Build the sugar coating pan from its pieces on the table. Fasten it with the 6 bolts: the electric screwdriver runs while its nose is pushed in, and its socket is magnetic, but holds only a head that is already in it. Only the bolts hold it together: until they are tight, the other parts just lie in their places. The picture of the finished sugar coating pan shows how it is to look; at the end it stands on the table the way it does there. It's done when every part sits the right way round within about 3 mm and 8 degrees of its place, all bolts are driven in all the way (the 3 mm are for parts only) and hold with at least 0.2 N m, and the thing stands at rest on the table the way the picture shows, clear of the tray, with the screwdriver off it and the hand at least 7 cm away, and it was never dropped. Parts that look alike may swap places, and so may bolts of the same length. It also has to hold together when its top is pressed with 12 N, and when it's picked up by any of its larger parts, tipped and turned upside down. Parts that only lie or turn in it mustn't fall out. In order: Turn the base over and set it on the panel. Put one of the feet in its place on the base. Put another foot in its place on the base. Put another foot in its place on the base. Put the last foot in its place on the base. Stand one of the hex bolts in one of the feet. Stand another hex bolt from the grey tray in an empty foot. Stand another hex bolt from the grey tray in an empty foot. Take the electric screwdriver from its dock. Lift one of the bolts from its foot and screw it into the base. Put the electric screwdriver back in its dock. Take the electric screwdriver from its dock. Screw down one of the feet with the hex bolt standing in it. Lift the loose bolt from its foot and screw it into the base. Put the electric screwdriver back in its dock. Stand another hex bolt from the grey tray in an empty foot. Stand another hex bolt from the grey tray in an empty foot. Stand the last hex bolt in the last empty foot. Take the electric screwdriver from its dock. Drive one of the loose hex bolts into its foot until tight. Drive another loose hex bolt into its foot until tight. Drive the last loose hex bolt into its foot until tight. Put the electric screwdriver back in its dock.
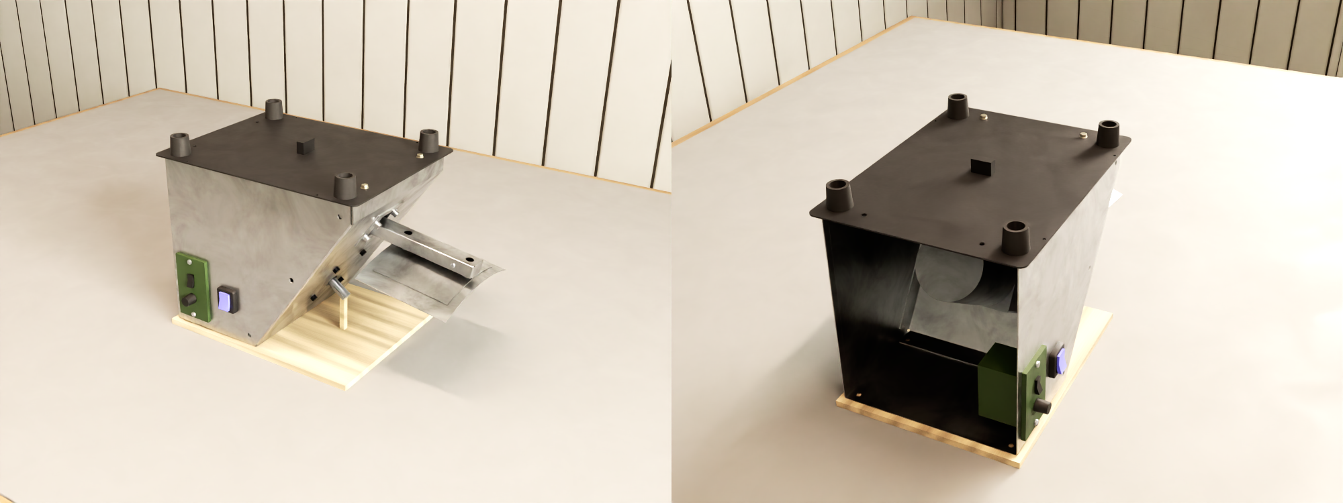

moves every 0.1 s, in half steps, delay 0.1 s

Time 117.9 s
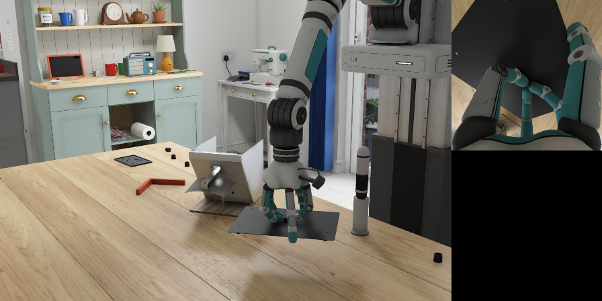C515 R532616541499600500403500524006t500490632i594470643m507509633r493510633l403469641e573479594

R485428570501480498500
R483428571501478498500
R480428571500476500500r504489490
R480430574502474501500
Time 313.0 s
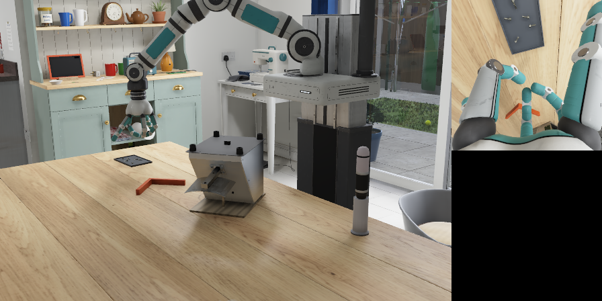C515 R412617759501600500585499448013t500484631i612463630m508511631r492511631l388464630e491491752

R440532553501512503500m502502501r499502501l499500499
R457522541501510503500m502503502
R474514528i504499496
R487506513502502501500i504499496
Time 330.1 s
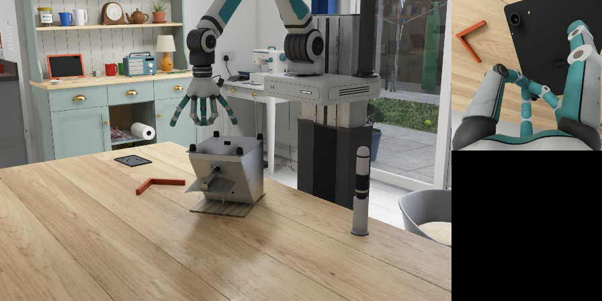C515 R483584649500600502504502400001t500492632i595469642m506507632r494507632l404469642e537457707

R558500421498520499500
R557498423498518499500
R555498426498516499500
R554498428498514499500
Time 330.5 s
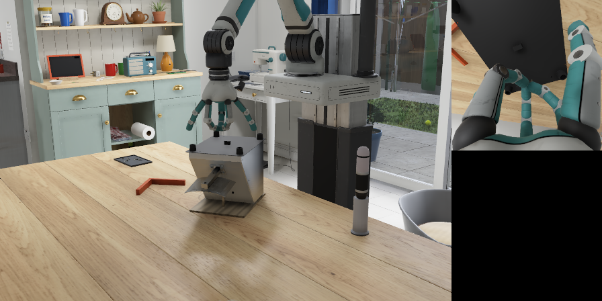C515 R497584629500600502488502401001t500492632i595469642m506507632r494507632l404469642e541461697

R542502442497510501500
R529504461497506501500
R515504481
R507500493
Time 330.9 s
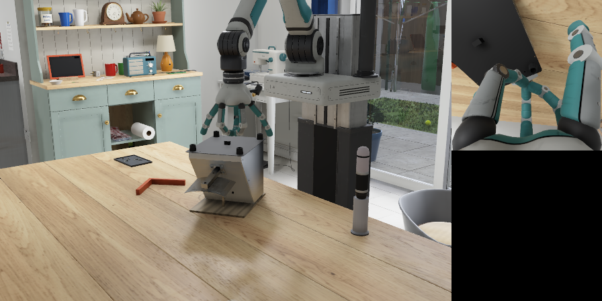C515 R505585618500600501482501402001t500492632i595469642m506507632r494507632l404469642e543463692

R502500497
Rm501497499r501498497
R502498501
Rt500502499
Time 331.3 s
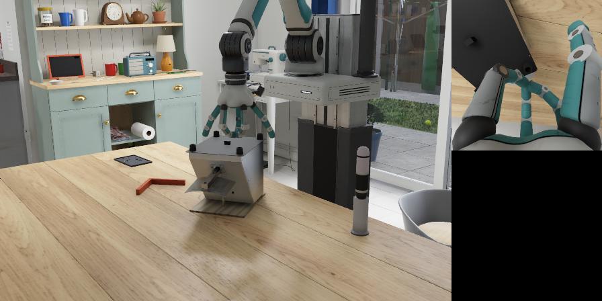C515 R506585616500600501482501402001t500492632i595469642m506507632r494507632l404469642e544464691

Rm500497499r502499499
hold
Rt500503498
hold
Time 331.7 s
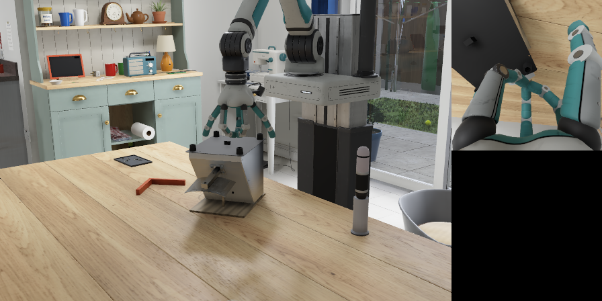C515 R506585616500600501482501402002t500492632i595469642m507506632r494507632l404469642e544464691

Rr502498498
hold
hold
hold
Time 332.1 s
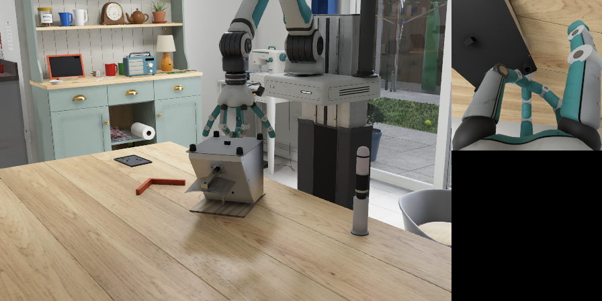C515 R506585616500600501482501402002t500492632i595469642m507506632r494507632l404469642e544464691

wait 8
Rm498498499
hold
hold
hold
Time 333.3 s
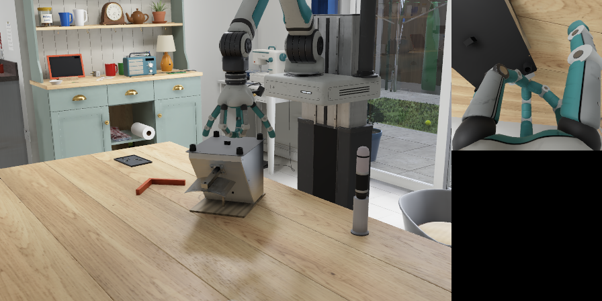C515 R506585616500600501482501402002t500492632i595469642m507506632r494507633l404469642e544464691

Rr502497497
hold
hold
hold
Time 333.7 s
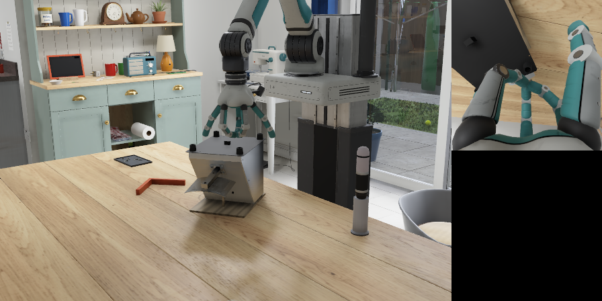C515 R506585616500600501482501402001t500492632i595469642m506506632r494507633l404469642e544464691

hold
R501498503502502501500
R501498503502502508500
R502500504500502517500
R505500506501504527500
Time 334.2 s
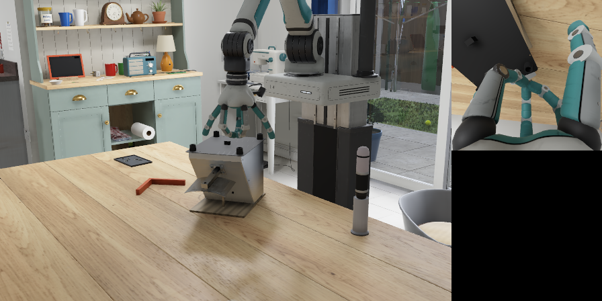C515 R506585616496600502481501402001t500492632i595469642m506506632r494507633l404469642e544464691

R505502506500506536500
R505502503500506543500r502497497
R507502505500506546500m499499499
R508502503500506546500
